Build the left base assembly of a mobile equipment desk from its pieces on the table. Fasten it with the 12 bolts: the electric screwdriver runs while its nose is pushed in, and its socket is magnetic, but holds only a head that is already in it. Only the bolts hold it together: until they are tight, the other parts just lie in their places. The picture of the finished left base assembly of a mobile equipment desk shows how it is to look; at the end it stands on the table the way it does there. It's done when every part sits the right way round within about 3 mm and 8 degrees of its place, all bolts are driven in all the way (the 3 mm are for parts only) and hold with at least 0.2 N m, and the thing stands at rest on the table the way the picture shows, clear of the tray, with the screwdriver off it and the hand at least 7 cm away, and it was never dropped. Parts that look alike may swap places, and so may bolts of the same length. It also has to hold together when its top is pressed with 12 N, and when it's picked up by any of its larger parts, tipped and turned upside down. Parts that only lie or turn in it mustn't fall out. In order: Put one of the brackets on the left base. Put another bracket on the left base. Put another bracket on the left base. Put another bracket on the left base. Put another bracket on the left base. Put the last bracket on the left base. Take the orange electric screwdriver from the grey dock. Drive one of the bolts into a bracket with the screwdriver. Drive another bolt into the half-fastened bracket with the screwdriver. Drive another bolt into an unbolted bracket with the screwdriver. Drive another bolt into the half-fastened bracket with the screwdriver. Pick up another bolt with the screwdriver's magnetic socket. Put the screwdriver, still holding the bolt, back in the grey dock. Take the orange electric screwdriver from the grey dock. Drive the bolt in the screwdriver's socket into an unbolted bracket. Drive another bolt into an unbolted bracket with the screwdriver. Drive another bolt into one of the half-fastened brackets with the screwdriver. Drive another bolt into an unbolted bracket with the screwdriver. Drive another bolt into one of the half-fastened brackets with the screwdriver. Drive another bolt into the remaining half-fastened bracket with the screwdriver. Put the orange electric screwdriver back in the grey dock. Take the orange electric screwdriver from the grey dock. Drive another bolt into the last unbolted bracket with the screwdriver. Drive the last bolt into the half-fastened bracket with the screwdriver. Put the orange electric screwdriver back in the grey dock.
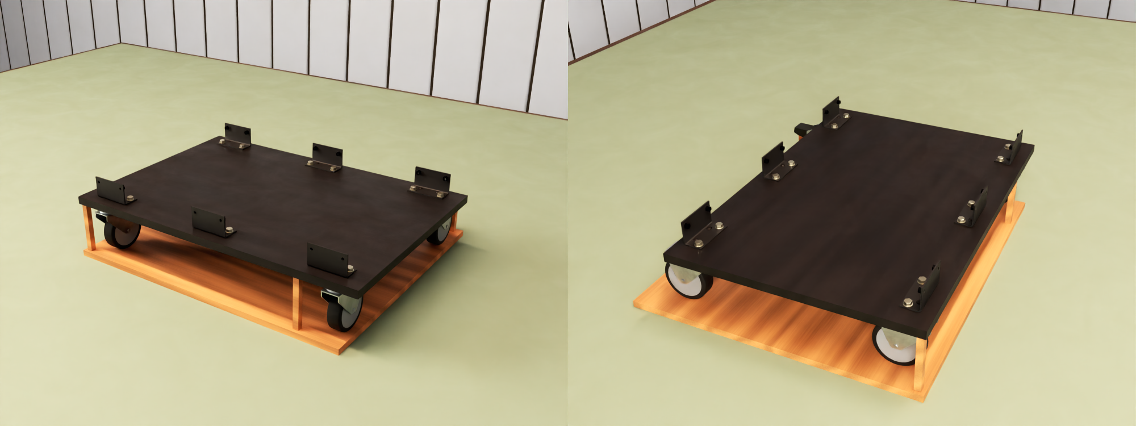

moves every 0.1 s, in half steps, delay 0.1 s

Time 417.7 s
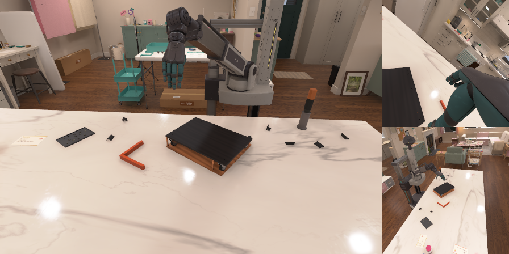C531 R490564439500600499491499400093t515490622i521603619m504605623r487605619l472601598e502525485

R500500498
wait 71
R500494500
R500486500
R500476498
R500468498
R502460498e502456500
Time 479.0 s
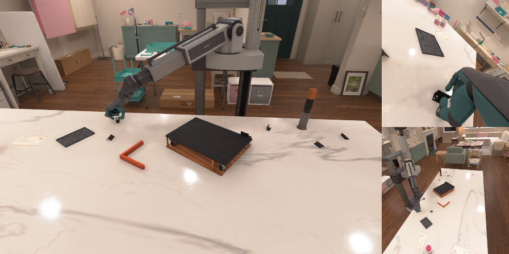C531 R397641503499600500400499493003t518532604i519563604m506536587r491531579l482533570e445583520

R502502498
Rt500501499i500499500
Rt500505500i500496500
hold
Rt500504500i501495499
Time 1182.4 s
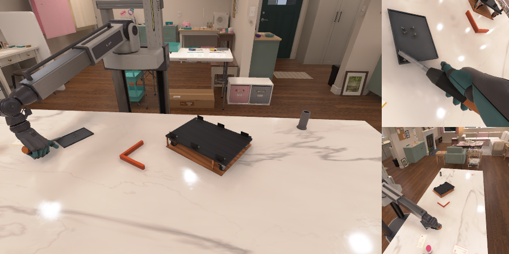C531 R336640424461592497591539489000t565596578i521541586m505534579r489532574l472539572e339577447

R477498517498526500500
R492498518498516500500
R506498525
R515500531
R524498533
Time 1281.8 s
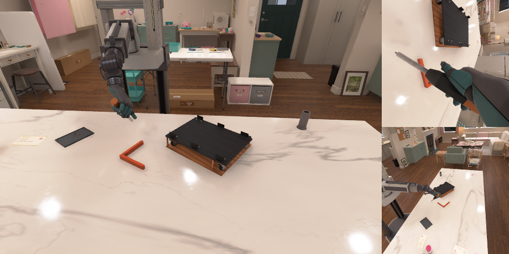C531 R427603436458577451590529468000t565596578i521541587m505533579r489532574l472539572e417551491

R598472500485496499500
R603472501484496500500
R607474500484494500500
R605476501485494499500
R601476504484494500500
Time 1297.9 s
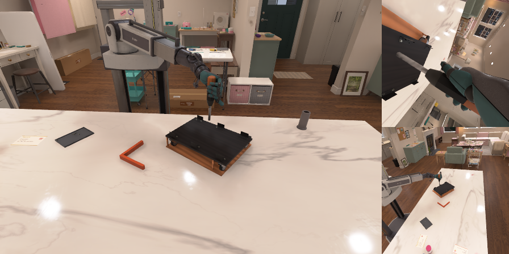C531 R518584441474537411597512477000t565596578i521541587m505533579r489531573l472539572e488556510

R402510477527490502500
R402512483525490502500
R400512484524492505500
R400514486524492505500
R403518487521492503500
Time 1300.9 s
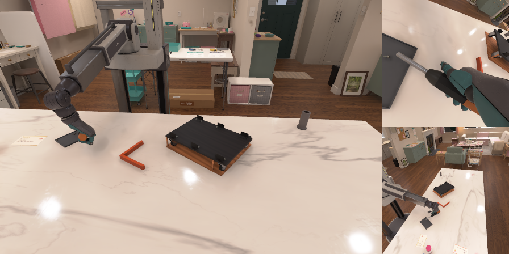C531 R382636434471593476582537544000t565596579i521541586m505533578r489531573l472539572e377572455

hold
hold
hold
R498498500
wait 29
R498500500
R494506508
R489512513
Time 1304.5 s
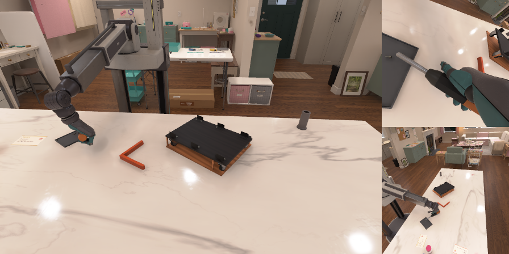C531 R381636434470592476582537544000t565596579i521541586m505533578r489531573l472539572e378573455

R486516518
R485514516
R487508507
R489502496
R488500492
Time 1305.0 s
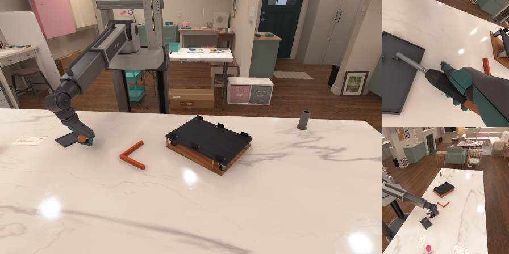C531 R378640438471593476582537544000t565596579i521541586m505533578r489531573l472539572e375576458

R488498492
R489496496
R491496498
hold
R498498498
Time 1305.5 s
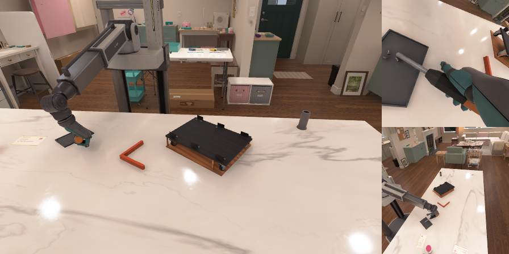C531 R375640436471593476582537544000t565596579i521541586m505533578r489531573l472539572e372576457

hold
R500496498
R501494494500502498500
R497492486500504498500
R485492481500512500500
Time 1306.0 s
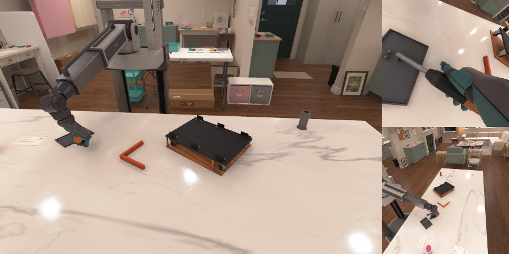C531 R375640435471593476582537544000t565596579i521541586m505533578r489531573l472539572e372576456

R478492474502520500500
R477492472502522500500
R475492471500522500500
R471490470498524500500
R469490472500524500500
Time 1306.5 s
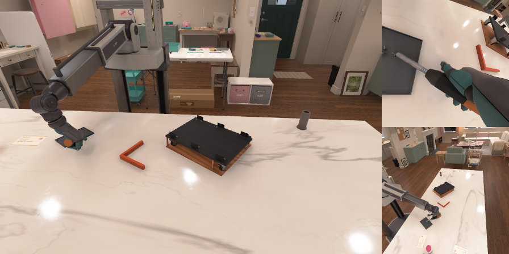C531 R370638429468593482588537529000t565596579i521541586m505533578r489531573l472539572e367574450

R480492484500514500500
R492494494
R498496498500502500500
hold
hold
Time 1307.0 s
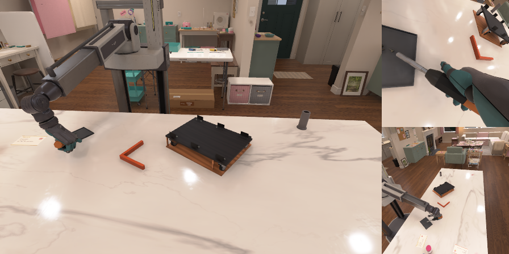C531 R366636425466593485591537519000t565596579i521541586m505533578r489531573l472539572e363573448

hold
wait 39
R494496501500502500500
R488496503500508500500
R478496503502514500500
R471496500502518500500
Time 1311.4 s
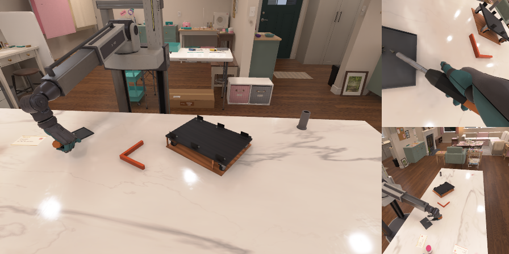C531 R363636425465593487592537513000t565596579i521541586m505533578r489531573l472539572e360573448

R469496499500522500500
R467496499500526500500
R460496503500530500500
R450494507500536500500
R445494512500538500500
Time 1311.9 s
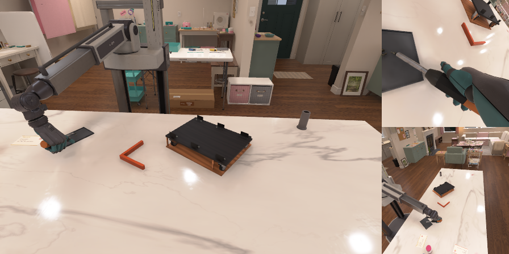C531 R354636426463593496593537492000t565596579i521541586m505533578r489531573l472539572e354573450

R444494517500538500500
R441494520500538500500
R442494524500538500500
R447496527500538502500
R449496530502540502500
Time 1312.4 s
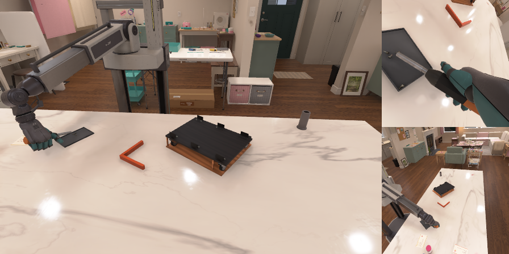C531 R338635432464593509584536459000t565596579i521541586m505533578r489531573l472539572e341572457

R454498531500538500500
R454500533500538500500
R457500536500538500500
R456498539500538500500
R458498542500538500500
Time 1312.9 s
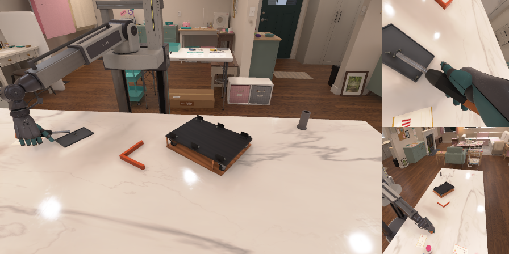C531 R326635441470593521563536431000t565596579i521541586m505533578r489531573l472539572e332572468

R465500543502538500500
R469498544502538502500
R472498547500538502500
R476498549500538500500
R480500548500538500500
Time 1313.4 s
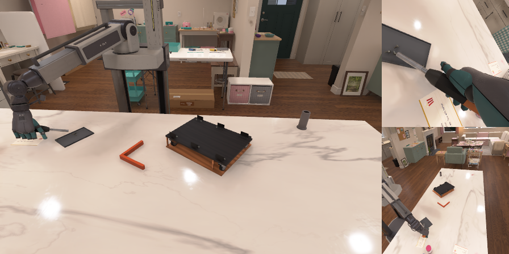C531 R316635454480593531534536413000t565596579i521541586m505533578r489531573l472539572e326571481

R484502545500538500500
R487504544502536500500
R492502537502528502500
R496500528500522502500
R496498526500520500500
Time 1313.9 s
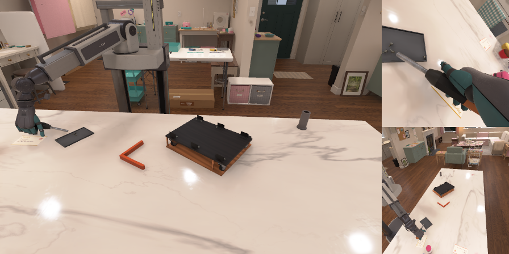C531 R313636466490593536505536407000t565596579i521541586m505533578r489531573l472539572e326572493

R497498523500516500500
R498500517500510500500
R498502509500506500500
hold
hold
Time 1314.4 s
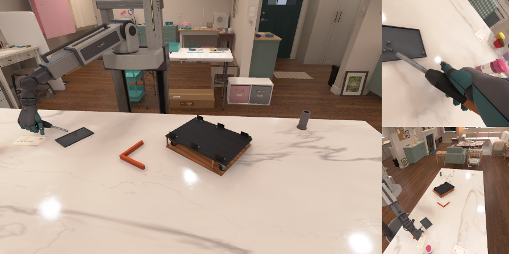C531 R312636471494593536495536407000t565596579i521541586m505533578r489531573l472539572e327572499

hold
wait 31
R504502499
R511508495
R517514494
R518516496
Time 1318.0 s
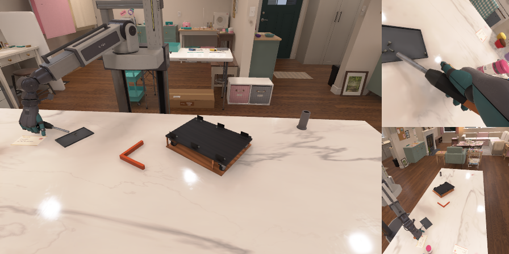C531 R314638470494593536495536407000t565596579i521541586m505533578r489531573l472539572e328573498

R516512496
R514504499500500498500
R514500499
R515498501
R516498500
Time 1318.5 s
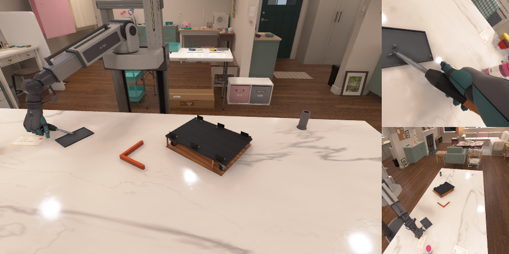C531 R318640470495593536495536407000t565596579i521541586m505533578r489531573l472539572e331575498

R519496502
R519496502
R517498502
R515500503500502500500
R516500509500508498500
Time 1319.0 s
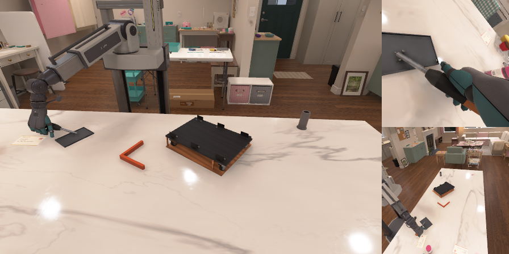C531 R323640471495593536495536407000t565596579i521541586m505533578r489531573l472539572e335575499

R524498515500512498500
R537498518500516500500
R545496516500518500500
R543494517500516500500
R536496514500512500500
